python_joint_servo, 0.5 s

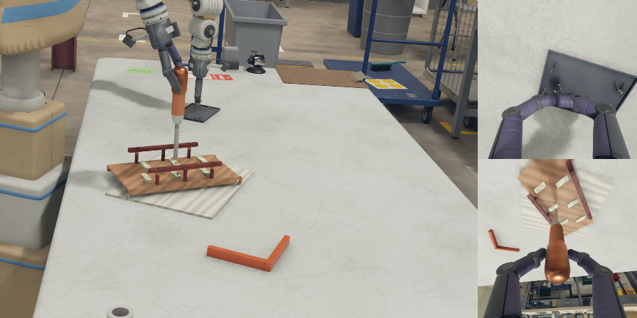R joints 110 24 -105 99 -69 -5 68, 494 -165 251, 39 9 -92, -14 99 4, 29, tips 0 -24 145, 0 22 146. L joints 84 51 -118 88 -59 -6 -128, 364 427 22, -1 7 -100, 26 -96 -7, 0, tips 0 6 127, 0 -6 131. Torso joints 526. Base. Camera 1027 -1787 739, -21 91 -36, 96 26 9
right.servo_j([1.914, 0.416, -1.833, 1.733, -1.206, -0.095, 1.191])
right.gripper.move(0.029)
right.move_thumb(0.000, -0.024, 0.145)
right.move_index(0.000, 0.022, 0.146)
left.servo_j([1.463, 0.896, -2.062, 1.534, -1.027, -0.103, -2.235])
left.gripper.move(0.000)
left.move_thumb(0.000, 0.006, 0.127)
left.move_index(0.000, -0.006, 0.131)
torso.move(0.526)
base.move(0.000, 0.000, 0.000)

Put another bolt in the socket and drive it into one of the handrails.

right.servo_j([1.916, 0.416, -1.832, 1.733, -1.208, -0.094, 1.191])
right.gripper.move(0.014)
right.move_thumb(0.000, 0.000, 0.135)
right.move_index(0.000, -0.011, 0.130)
left.servo_j([1.393, 0.880, -1.859, 1.564, -1.133, -0.121, -1.348])
left.move_thumb(0.000, 0.000, 0.126)
left.move_index(0.000, 0.005, 0.123)
